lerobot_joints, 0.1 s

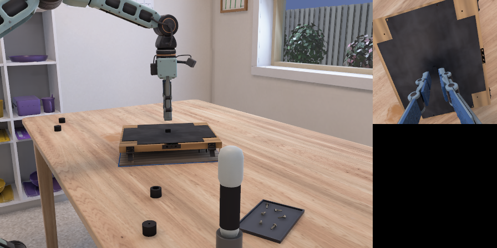R joints -8 50 -16 63 13 69 15, 662 -9 126, 0 -1 -100, -39 -92 0, 20. Torso joints 280. Base. Camera 128 -1065 375, 48 84 -24, 87 -50 -1
{"j1.pos": -7.6, "j2.pos": 50.0, "j3.pos": -16.1, "j4.pos": 62.7, "j5.pos": 12.9, "j6.pos": 68.9, "j7.pos": 15.3, "grip.pos": 14, "t1.pos": 279.8, "forward.pos": 0.0, "left.pos": 0.0, "turn_left.pos": 0.0}

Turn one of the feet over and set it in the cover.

{"j1.pos": -7.6, "j2.pos": 50.4, "j3.pos": -16.1, "j4.pos": 62.2, "j5.pos": 12.9, "j6.pos": 69.2, "j7.pos": 15.5, "grip.pos": 14, "t1.pos": 279.8, "forward.pos": 13.9, "left.pos": 9.0, "turn_left.pos": 0.0}
